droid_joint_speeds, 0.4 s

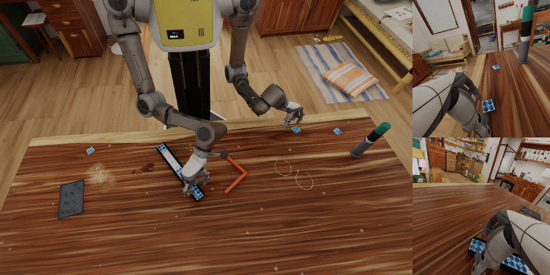R joints 35 -1 -44 77 -17 -100 114, 669 -11 73, 27 15 -95, 49 -87 0, 23, tips 15 23 122, 17 78 124, 7 47 80, -11 43 71. L joints -7 -1 7 115 -41 -98 104, 391 470 36, 32 15 -93, 42 -91 0, 24, tips 15 -23 122, 17 -78 123, 7 -47 80, -11 -44 71. Torso joints 764. Base. Camera 975 4 869, -56 4 -83, 10 99 -2

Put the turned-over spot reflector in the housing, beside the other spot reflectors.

[0.00, 0.00, 0.00, 0.00, 0.00, 0.00, 0.00, 0.77, 0.000, 0.000, 0.000, 0.000, 0.000, 0.000, 0.000, 0.000, 0.000, 0.000, 0.000, 0.000, -0.03, 0.04, 0.00, -0.01, 0.06, 0.05, -0.02, 0.77, 0.000, 0.000, 0.000, 0.000, 0.000, 0.000, 0.000, 0.000, 0.000, 0.000, 0.000, 0.000, 0.000, 0.000, 0.000, 0.000]
